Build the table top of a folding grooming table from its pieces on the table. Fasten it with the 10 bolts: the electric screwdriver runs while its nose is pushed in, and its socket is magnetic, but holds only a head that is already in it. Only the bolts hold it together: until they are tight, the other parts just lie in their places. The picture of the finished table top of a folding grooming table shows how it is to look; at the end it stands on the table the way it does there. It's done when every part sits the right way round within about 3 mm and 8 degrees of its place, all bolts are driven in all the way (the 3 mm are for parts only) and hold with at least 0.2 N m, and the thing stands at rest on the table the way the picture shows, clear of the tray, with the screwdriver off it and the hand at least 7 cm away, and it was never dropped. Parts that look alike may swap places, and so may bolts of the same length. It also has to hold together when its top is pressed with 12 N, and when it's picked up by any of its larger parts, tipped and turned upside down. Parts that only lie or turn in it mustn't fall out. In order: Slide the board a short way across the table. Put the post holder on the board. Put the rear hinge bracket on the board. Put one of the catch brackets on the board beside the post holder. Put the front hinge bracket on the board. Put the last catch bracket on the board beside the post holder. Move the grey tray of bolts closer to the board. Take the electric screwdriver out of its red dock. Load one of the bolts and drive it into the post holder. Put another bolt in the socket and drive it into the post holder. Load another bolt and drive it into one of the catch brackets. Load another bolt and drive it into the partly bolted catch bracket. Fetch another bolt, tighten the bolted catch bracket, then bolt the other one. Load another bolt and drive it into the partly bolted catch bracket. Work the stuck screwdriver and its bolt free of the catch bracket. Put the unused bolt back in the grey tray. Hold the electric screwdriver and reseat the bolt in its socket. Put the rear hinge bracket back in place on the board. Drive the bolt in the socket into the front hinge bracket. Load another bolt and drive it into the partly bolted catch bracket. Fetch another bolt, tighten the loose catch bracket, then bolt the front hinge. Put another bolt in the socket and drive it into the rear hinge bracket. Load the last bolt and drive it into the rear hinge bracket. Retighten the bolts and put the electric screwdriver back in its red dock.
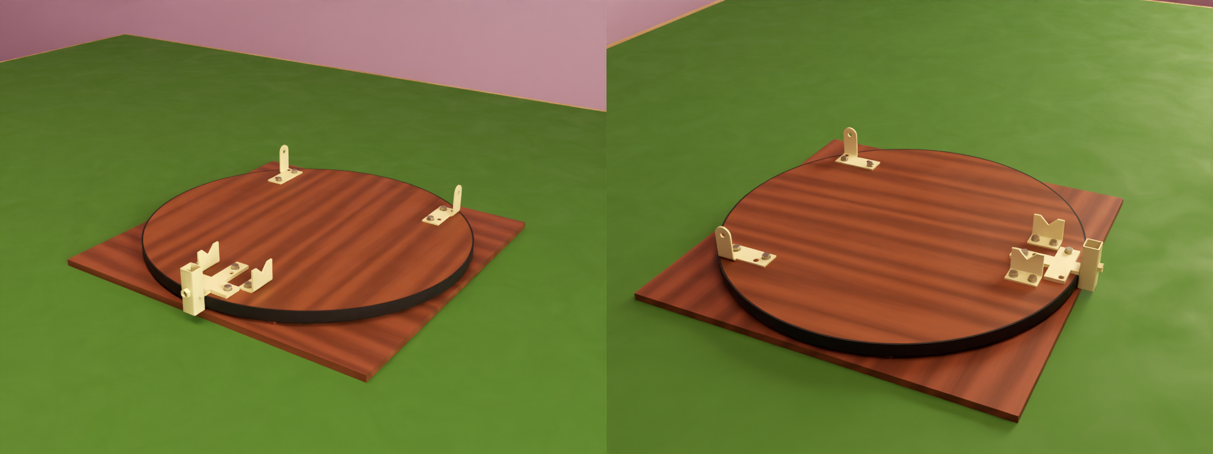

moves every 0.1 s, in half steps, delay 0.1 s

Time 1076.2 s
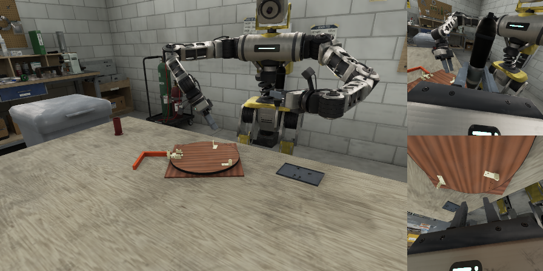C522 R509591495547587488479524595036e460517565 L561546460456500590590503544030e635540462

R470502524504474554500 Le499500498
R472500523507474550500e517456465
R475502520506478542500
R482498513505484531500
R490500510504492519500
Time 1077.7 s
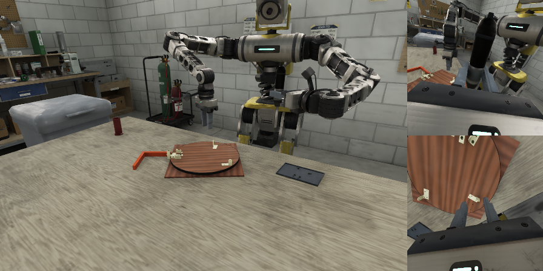C522 R501591502501600499449501586036e465503556 L561546460456500590590503544030e636541462

hold
hold
hold
hold
hold
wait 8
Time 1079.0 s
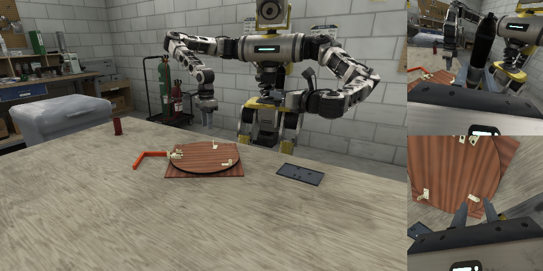C522 R501591502501600499449501586036e465503556 L561546460456500590590503544030e636541462

hold
hold
hold
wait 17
R501500502500506500500
R501502502500514500500
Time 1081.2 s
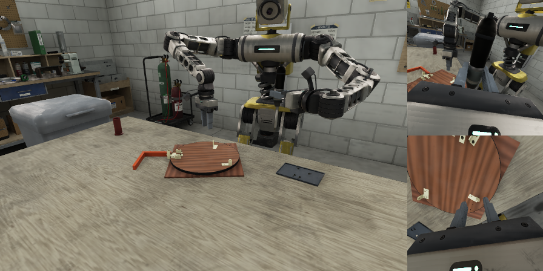C522 R501591502501600499449501586036e465503556 L561546460456500590590503544030e636541462

R502504503500526500500
R502506503500538500500
R505508504500550500500
R505508504500558500500
R505510504500560500500e502498493
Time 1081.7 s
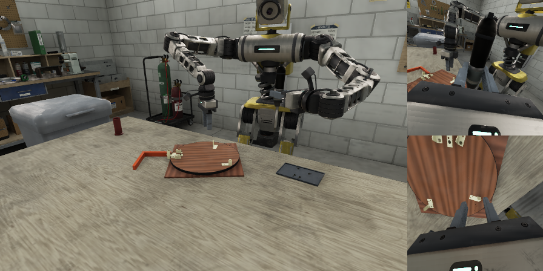C522 R501593503500600499475501597036e465504555 L561546460456501590590503544030e636541462

R505510504500560500503
R507510502500562500500
R508510504500562500496
R506508505500562500500
R505506504500560500500
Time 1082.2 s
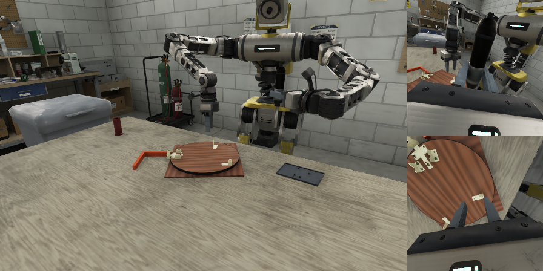C522 R503595504500600499531501595035e465505554 L561546460456501590590503544030e635540462

R505506504500560500500
R506508505500562500500e504500495
R506510505500562500500
R505508504500562500503
R507506502500560500500
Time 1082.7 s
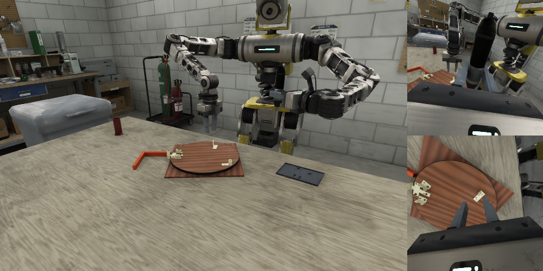C522 R505598505499600499577501563035e466506553 L561547460456500590590503544030e636541462

R508508504500560500496
R506508505500562500500
R505508504500562500500
R505508504500558500500e502504493
R505508504501554502500
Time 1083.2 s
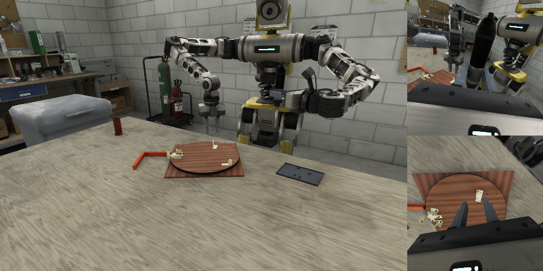C522 R507599506500600500599500512034e465509553 L561546460456501590590503544030e636541462

R504508505500542500500
R504506505500528500500
R501502502500516500500
hold
hold
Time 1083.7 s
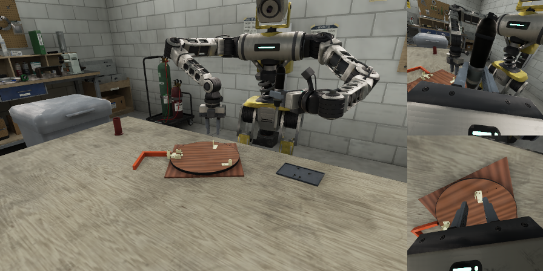C522 R508601507499600501598501478034e466510552 L560546460456500590590503544030e635540462

hold
hold
hold
hold
hold
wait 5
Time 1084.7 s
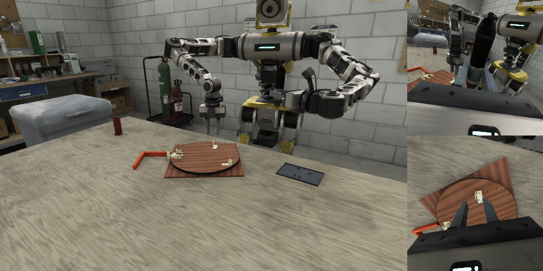C522 R507601507499600501597501478034e466510552 L561546460456501590590503544030e635539462

hold
R500502500500502500494
R500508500
R501520502500500500492
R501534502498500501500
R501542502498502501497
R500542500
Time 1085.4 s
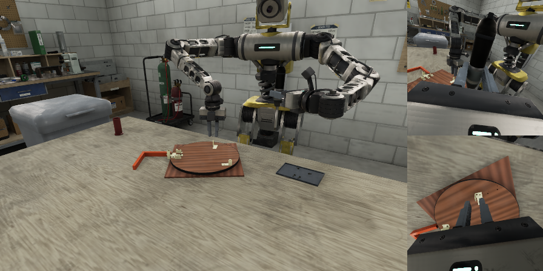C522 R508605507499600500597501477020e466512551 L561546460456501590590503544030e635539462

R500536500500502500497
R502524499
R500514497500500500500
hold
hold
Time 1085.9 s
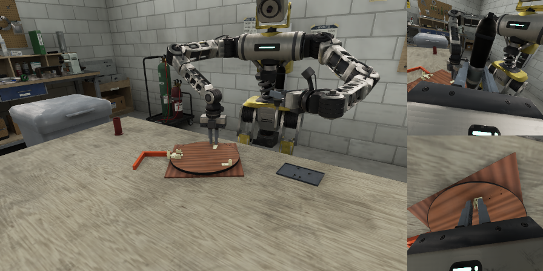C522 R508613506499600500597501476014e467518549 L561546460456501590590503544030e635539462

R501498502500500500494
hold
R500500500
R499500498500500500495
R500500500
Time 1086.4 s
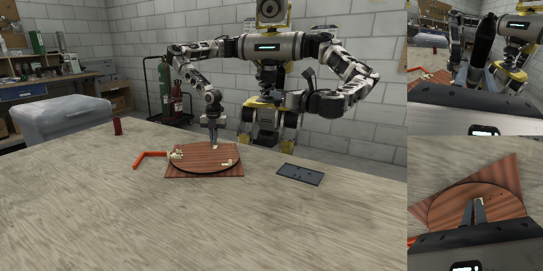C522 R508613506499600500597501476006e467518549 L561546460456501590590503544030e635539462

hold
hold
R498498501
R498488501
R497472500
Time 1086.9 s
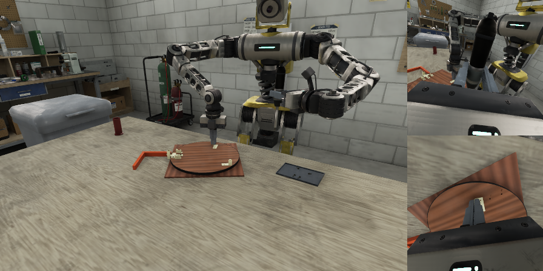C522 R508613507499600501597501476000e467518549 L561546460456500590590503544030e635539462

R499458498
R502448499e496466508
R500452500 Le497500500
R500464500e498476507
R500482503 Le502508499
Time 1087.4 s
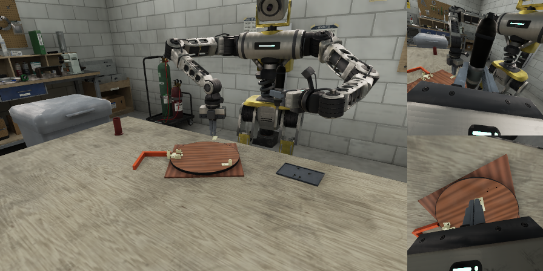C522 R507602506499600500597501476000e466511552 L561547460456501590590503544030e635538462

R502488499
hold
hold
hold
hold
